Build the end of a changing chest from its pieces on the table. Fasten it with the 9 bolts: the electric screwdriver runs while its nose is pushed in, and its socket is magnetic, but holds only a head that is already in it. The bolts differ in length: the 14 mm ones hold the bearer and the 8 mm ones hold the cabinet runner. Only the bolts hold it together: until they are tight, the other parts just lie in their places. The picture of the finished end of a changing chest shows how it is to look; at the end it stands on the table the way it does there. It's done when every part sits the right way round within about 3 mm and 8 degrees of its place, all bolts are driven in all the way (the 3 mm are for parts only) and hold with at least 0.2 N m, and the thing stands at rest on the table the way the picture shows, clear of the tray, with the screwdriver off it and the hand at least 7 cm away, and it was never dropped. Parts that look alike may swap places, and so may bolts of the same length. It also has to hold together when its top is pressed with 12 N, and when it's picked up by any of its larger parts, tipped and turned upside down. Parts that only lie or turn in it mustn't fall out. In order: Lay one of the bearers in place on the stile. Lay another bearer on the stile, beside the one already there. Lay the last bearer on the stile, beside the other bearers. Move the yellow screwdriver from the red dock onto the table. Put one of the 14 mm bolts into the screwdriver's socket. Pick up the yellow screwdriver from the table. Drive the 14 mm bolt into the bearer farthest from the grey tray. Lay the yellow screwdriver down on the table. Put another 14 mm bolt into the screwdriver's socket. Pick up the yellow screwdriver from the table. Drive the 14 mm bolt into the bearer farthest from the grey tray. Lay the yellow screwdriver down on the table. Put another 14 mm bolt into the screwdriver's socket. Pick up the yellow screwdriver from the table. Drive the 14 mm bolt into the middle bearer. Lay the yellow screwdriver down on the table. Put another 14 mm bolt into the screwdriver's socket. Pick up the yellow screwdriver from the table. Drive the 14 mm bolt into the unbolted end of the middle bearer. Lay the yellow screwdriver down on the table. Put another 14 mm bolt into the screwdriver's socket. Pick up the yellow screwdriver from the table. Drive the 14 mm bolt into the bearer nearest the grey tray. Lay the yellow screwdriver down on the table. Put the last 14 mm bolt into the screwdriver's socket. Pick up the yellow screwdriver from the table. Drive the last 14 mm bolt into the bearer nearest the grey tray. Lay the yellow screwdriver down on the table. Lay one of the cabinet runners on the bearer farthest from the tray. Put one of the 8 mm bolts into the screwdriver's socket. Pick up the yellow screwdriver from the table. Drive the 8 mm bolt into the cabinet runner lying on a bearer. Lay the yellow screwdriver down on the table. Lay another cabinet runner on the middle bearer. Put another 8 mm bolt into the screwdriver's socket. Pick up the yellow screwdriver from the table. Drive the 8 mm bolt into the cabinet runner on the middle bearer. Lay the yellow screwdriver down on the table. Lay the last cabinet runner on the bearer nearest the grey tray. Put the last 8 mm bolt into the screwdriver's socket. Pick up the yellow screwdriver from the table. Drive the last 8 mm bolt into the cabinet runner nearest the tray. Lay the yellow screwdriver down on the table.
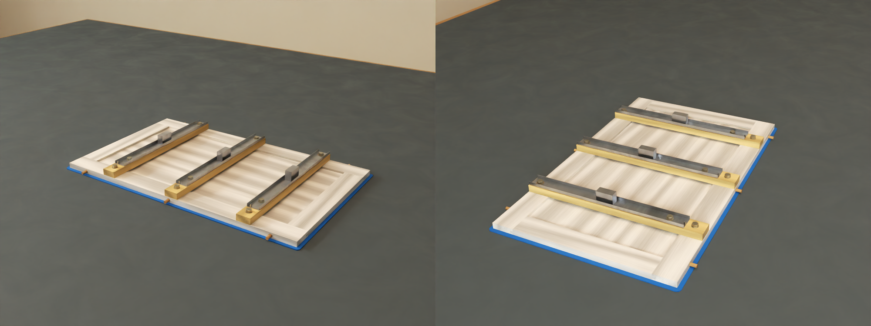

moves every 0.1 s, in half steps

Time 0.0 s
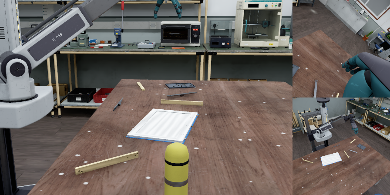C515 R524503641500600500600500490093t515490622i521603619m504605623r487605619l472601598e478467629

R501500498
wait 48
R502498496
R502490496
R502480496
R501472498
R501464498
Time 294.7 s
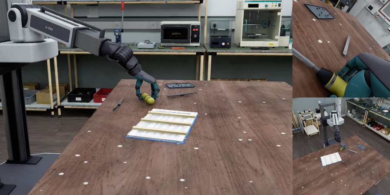C515 R499594607501600500595499532044t515517622i521577623m504575623r488576619l472580607e453537607

Rt500502500i500494500m500495500r500495500
Rt500503500i500494500m500495500r500495500l500497501
Rt500504500i500494500m500495500r500495500l500495501
Rt500504500i500494500m500495500r500495500
Rt500505500i500494500m500495500r500495500l500495500
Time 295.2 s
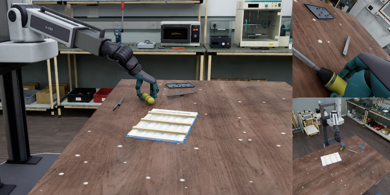C515 R499594607501600500595499532032t515521622i521568623m504568623r488568619l473574608e452537607

Rt500499500i500494500m500499500r500495500l500496500
Rt500504499i500497499m500499499r500499500l500494500
Rt500509498i500496499m500498499r500499500l500492500
Rt501512497i500496499r500499500l500493500
Ri500494499m500496499l500494500
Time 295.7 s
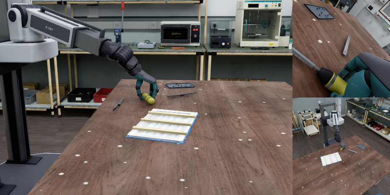C515 R499594607501600500595499532030t515522622i521567623m504567623r488567620l472564608e453537607

Ri500493499r500497499
Rt500510498
hold
hold
Rr500498500
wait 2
Rt501516496i499491498m501495499r500496499
Rt503528490i499484495m501491497r500494498
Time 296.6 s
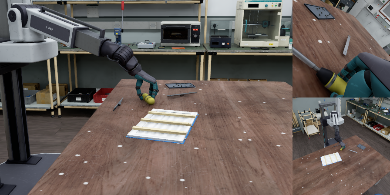C515 R499594607501600500595499532030t515522622i521566623m504567623r487567620l472562608e453537607

Rt504539483i499477493m501488495r501493498
hold
Rm500488496l500499500
Rt504538483
Rr500494498
Rl501497500
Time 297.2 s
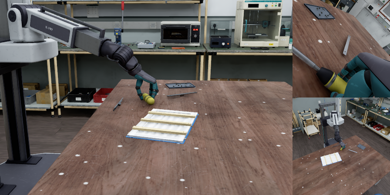C515 R499594607501600500595499532028t516523622i522566623m504566623r488566620l472562608e453537607

hold
hold
Rm501488495l500501500
Rl500501500
hold
hold
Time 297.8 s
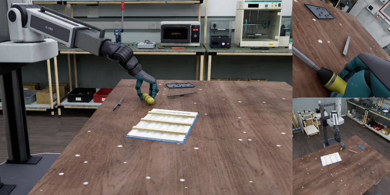C515 R499594607501600500595499532028t516523622i521566623m504566623r488566619l473562608e453537607

Rl500499500
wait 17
R502498501
R502492501i498477493
R500480500
R500462500
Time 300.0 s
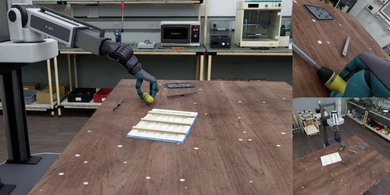C515 R499593607501600500595500532027t517524622i520566623m504566623r488565619l473561608e452536607

R501444498i501475492r501496499
R502436501t501537484
R500438500
R501452498
R501470498
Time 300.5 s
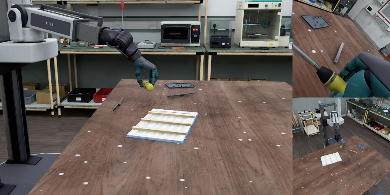C515 R498579607501600499595499532027t517523622i521566623m504565623r488564619l473561608e452524607

R503486499t501538483i499476493
hold
R500498500t500538483
R500498500
hold
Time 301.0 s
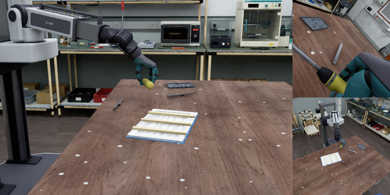C515 R499576607501600500595499532027t516523622i519566623m504565623r488565619l473561608e452522607

B500499500
B501496500
B501490500
B502484500
B503479500
